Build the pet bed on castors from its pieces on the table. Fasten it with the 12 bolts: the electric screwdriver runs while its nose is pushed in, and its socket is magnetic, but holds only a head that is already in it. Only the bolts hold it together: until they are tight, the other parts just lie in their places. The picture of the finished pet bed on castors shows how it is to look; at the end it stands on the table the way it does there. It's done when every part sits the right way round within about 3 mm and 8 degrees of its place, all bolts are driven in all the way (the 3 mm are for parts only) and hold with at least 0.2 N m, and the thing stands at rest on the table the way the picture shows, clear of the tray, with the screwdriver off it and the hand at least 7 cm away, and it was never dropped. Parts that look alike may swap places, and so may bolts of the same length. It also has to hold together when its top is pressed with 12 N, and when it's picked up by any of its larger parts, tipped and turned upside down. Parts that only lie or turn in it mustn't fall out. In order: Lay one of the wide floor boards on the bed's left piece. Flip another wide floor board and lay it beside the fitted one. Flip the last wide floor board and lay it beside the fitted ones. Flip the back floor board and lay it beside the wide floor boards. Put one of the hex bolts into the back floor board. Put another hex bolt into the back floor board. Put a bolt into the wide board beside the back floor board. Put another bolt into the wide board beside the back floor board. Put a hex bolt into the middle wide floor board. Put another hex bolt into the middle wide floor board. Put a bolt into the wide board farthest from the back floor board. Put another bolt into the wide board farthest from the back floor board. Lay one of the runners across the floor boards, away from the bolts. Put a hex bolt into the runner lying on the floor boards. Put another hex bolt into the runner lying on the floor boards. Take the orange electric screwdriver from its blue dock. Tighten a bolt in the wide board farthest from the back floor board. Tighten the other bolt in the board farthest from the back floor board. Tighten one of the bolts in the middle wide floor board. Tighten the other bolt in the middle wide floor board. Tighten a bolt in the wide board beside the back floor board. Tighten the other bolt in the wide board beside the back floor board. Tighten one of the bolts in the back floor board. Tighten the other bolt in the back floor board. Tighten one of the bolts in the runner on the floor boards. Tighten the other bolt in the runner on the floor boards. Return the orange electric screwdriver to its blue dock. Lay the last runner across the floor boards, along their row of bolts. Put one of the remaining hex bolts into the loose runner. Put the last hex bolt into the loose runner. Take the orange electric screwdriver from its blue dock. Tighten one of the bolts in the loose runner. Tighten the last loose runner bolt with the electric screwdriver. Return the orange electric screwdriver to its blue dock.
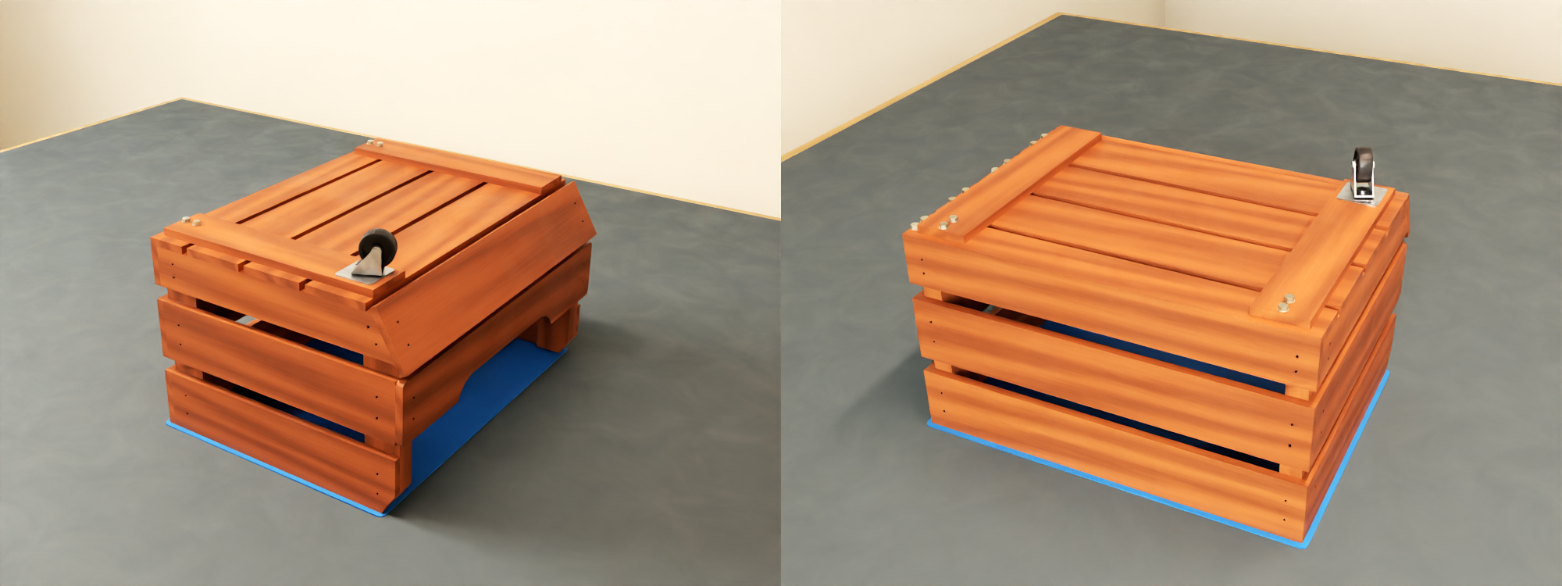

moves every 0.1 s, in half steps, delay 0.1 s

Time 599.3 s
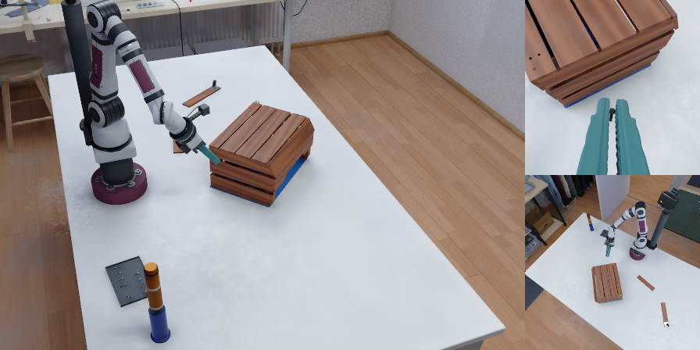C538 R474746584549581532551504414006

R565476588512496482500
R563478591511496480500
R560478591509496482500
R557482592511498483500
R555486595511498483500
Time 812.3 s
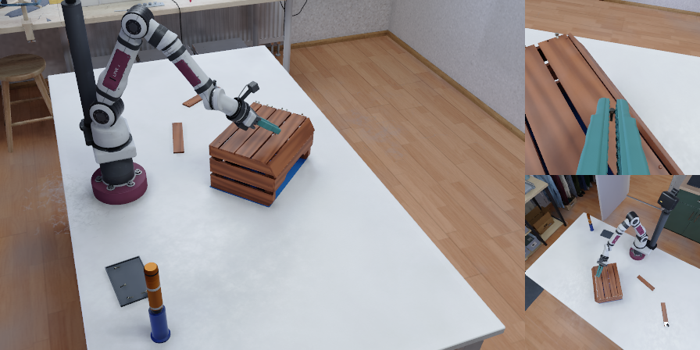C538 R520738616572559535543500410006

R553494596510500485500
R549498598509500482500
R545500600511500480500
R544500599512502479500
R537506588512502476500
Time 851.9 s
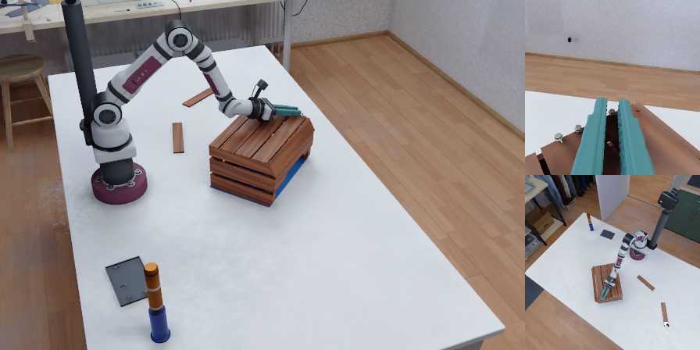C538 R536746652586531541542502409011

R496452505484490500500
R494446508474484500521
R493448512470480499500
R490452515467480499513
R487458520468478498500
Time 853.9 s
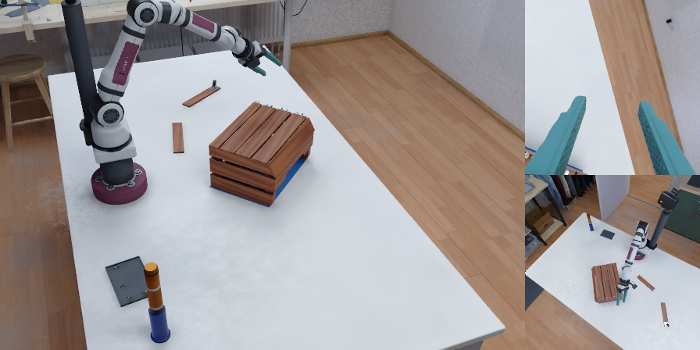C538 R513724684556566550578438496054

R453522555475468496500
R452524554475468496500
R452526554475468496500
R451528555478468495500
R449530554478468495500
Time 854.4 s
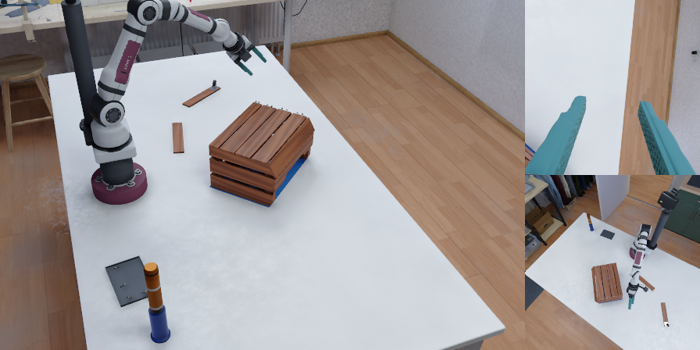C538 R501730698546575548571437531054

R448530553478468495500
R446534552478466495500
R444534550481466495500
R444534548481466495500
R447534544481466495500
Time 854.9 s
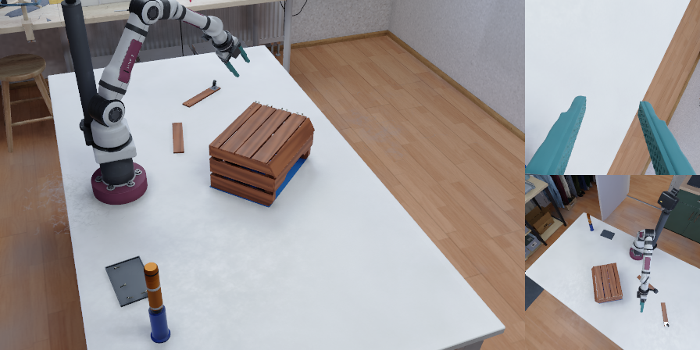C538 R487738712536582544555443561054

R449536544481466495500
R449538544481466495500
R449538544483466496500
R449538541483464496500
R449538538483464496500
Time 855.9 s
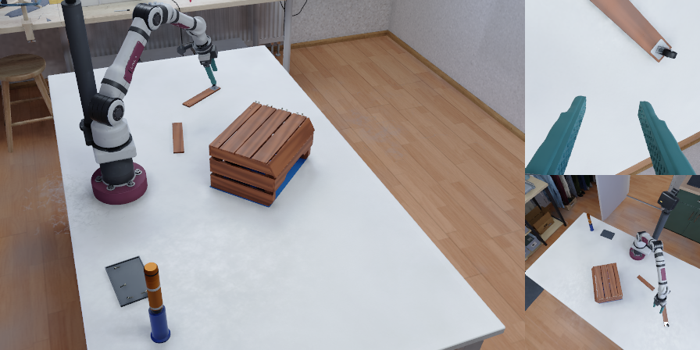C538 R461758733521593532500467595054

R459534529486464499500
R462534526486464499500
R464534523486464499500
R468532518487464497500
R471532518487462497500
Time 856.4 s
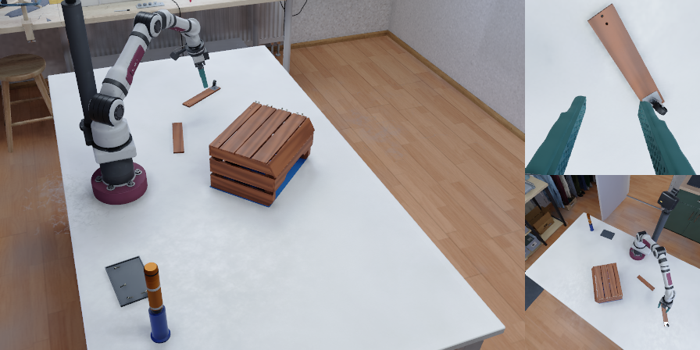C538 R450767739514596524469481593054

R473532514486462499500
R476530511486464499500
R478528508487464500500
R484524508487464500500
R488522506487464500500
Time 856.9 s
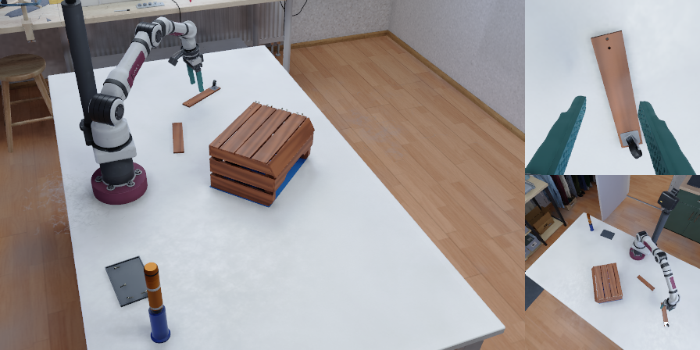C538 R443775742509598515440493579054

R492520504487466500500
R496520502490472500500
R499524502494482501500
R499524502497490500500
R502516501
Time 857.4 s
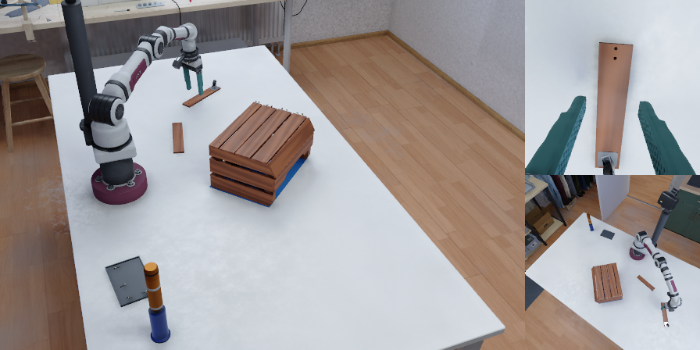C538 R441780743506600507421500561054

hold
hold
hold
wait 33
R500502500
R499514502
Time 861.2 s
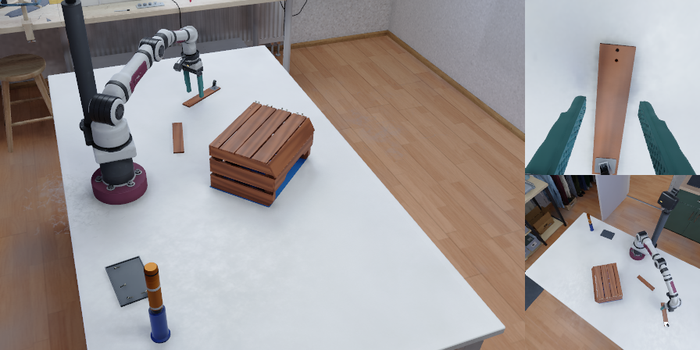C538 R441782743506600507420501560054

R500526503
R502526501
R500522500
R500514500
R500510500
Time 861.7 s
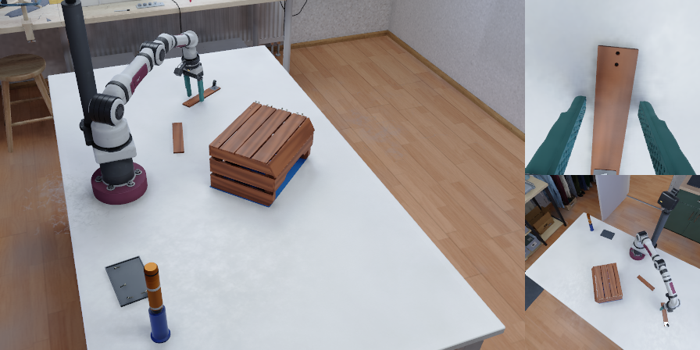C538 R441788743506600507420501560054

hold
R500502500
R500502500500500500460
R500500500500500500460
R500500500500500500460
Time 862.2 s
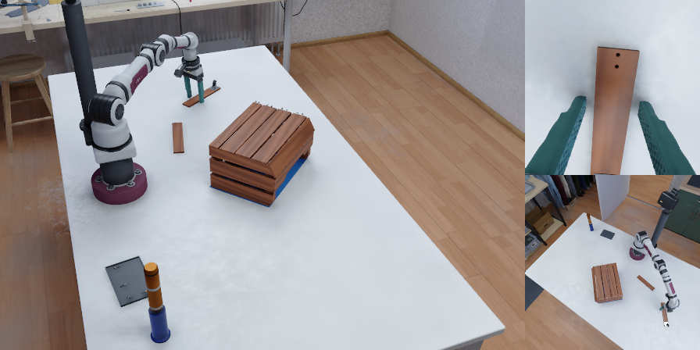C538 R441789743506600507420501560047

R500500500500500500461
hold
R500494500
R500488500
R500484500
R500484500
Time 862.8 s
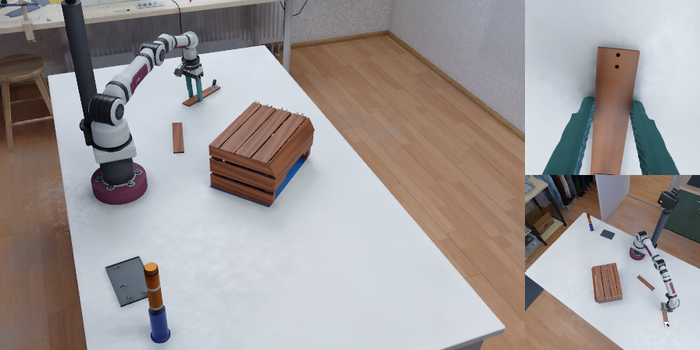C538 R441788743506600507420501560036

R500488500
hold
hold
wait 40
R500498500
R501486498500504500500
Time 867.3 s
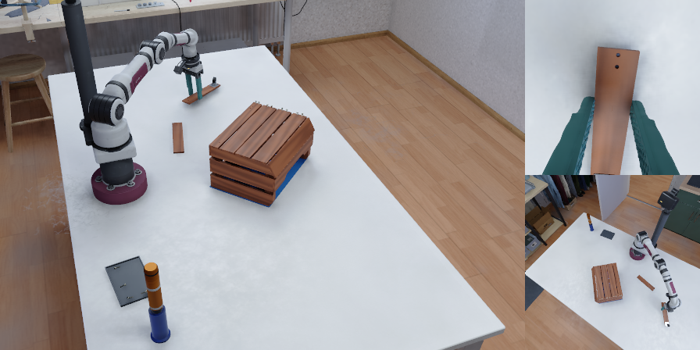C538 R441785743506600507420501560036

R504470495500510500500
R511450483500518500500
R521432468500522500500
R530426450500524500500
R538430433499524502500
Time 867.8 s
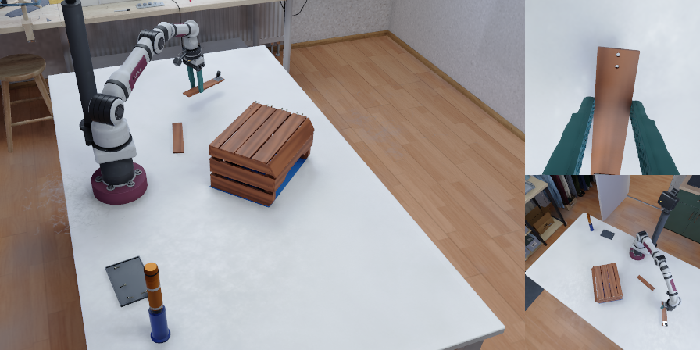C538 R444774739507600507428500570036

R541438423497524500500
R542446418497524500500
R543450414497522500500
R544452413497520500500
R542456408497520500500
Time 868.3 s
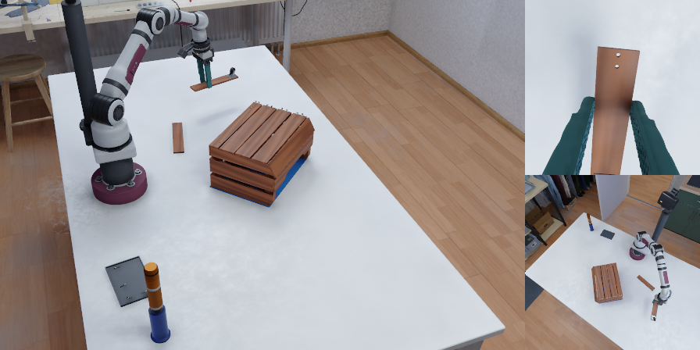C538 R455759720508600506444499583036

R539460403497518500500
R539464400497518500500
R539466400497518500500
R536468401497518500500
R531468400497518500500
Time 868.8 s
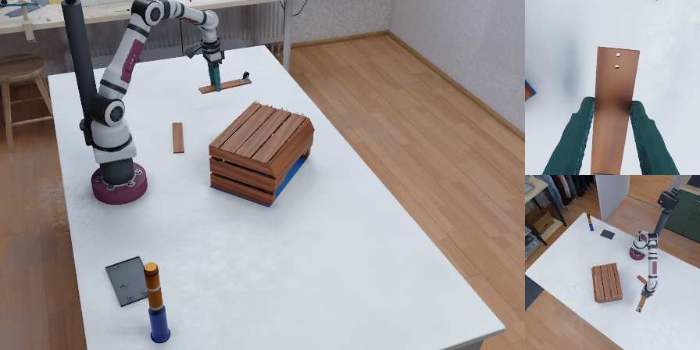C538 R466749695508600505458499591036

R527470399497520500500
R524474399497520500500
R521474399497520500500
R520472398497520500500
R520474395496520502500
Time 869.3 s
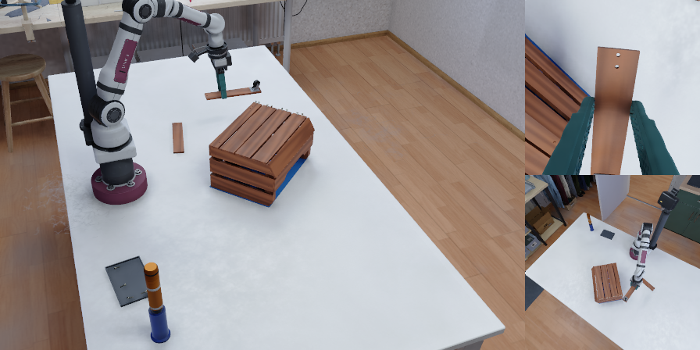C538 R473742670509600504474499596036

R517476396496520502500
R515480394496522499500
R515486394496524499500
R514490393497524500500
R511492393497526500500
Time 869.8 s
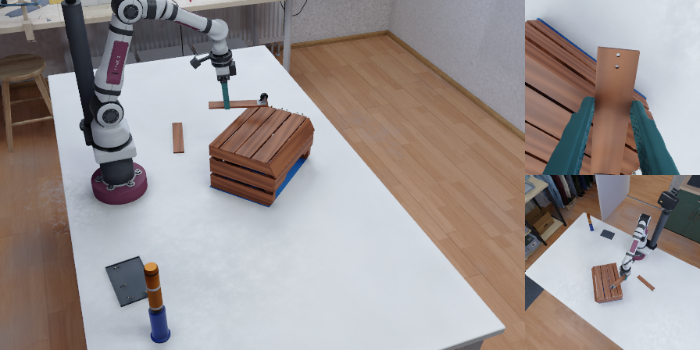C538 R478737644509600501493499600036

R509492392497528500500
R509494392497530500500
R510502395497534500500
R510512401497536500500
R509520418497538500500
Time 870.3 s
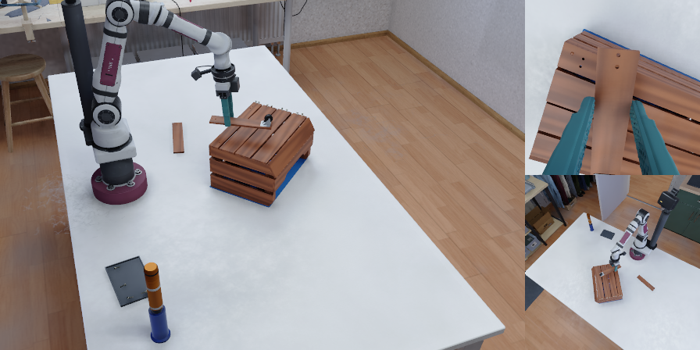C538 R481737614509600499522499597036

R507528437497538500500
R504534460497532500500
R502538478497524500500
R502532491497514500500
R502526497
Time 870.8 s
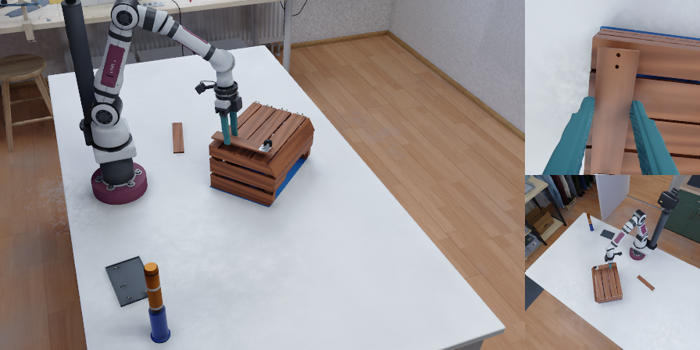C538 R482744605507600496545500589036

R501514498
hold
hold
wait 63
R502502501
hold
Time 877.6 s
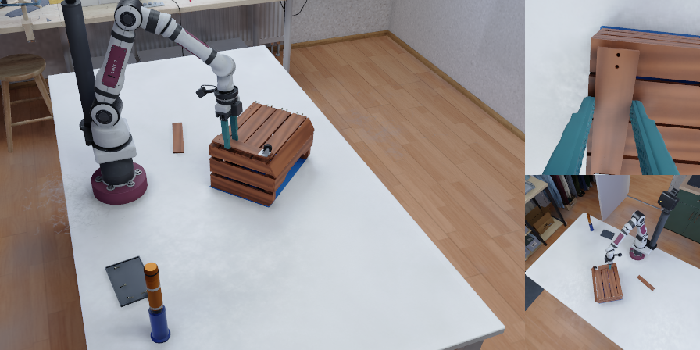C538 R483747605507600495546501589036

R500504503
hold
R500502500
hold
hold
hold
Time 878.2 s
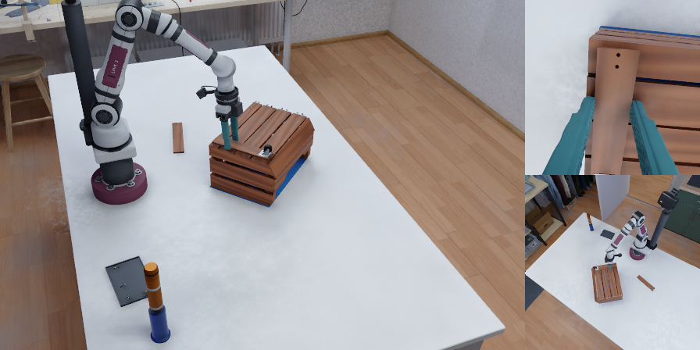C538 R483747605507600495546501589036

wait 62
R500502500
R500504500
R500504500
R500504500
hold
R500504500
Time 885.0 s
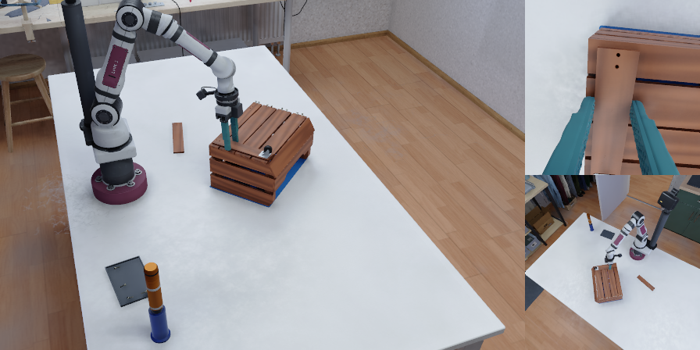C538 R483748605508600495546501589036

hold
hold
hold
hold
hold
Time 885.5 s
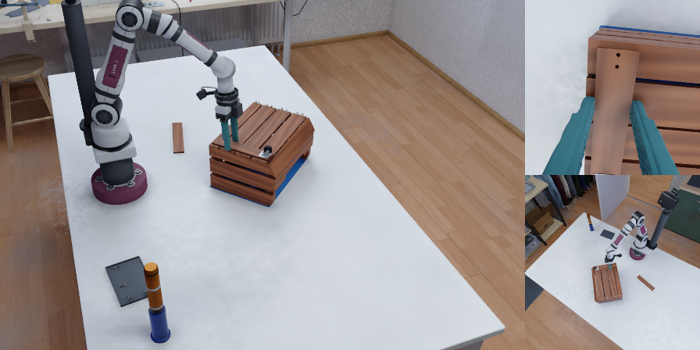C538 R483748605508600495546501589036

hold
hold
hold
hold
hold
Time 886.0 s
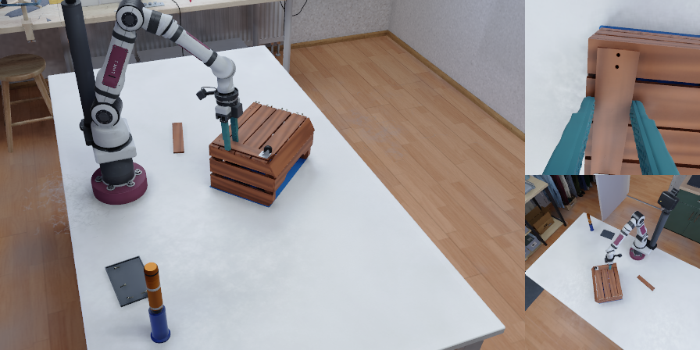C538 R483748605508600495546501589036

hold
hold
hold
hold
hold
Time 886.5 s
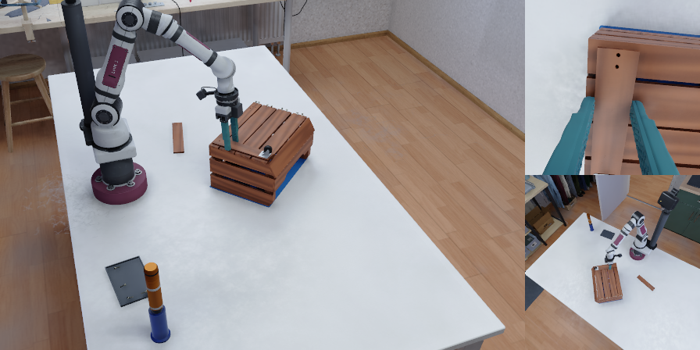C538 R483748605508600495546501589036

hold
hold
hold
hold
hold
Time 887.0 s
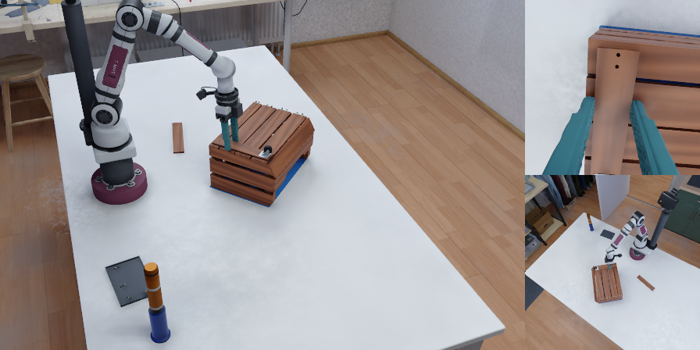C538 R483748605508600495546501589036

hold
hold
hold
hold
hold
hold
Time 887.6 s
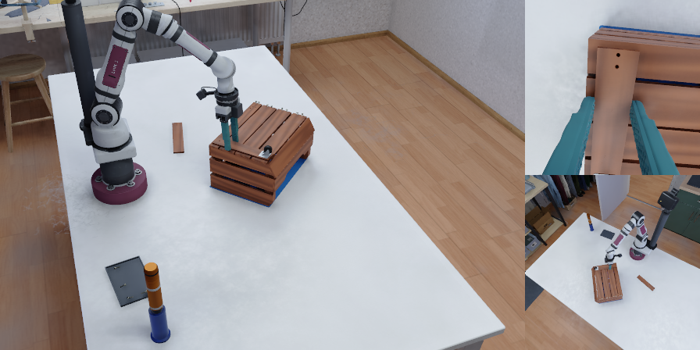C538 R483748605508600495546501589036

hold
hold
hold
hold
hold
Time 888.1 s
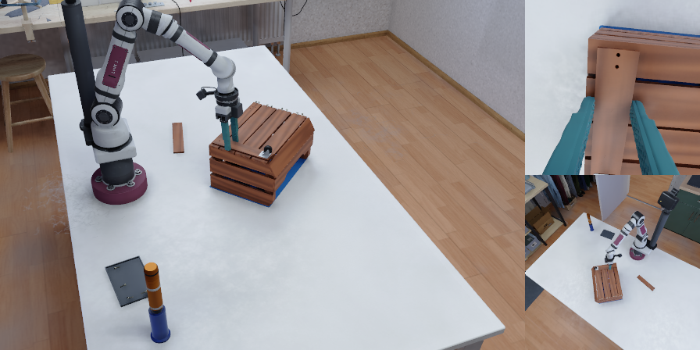C538 R483748605508600495546501589036

hold
hold
hold
hold
hold
hold
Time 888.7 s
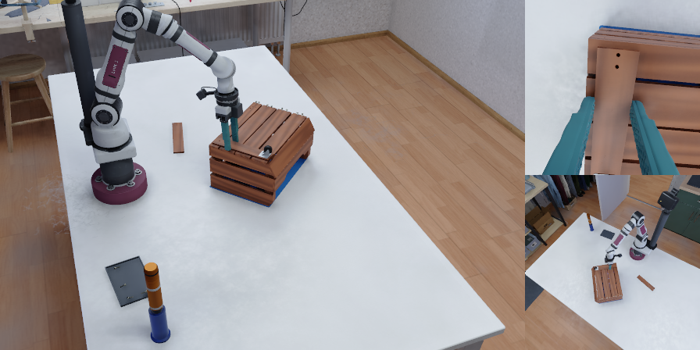C538 R483748605508600495546501589036

hold
hold
hold
hold
hold
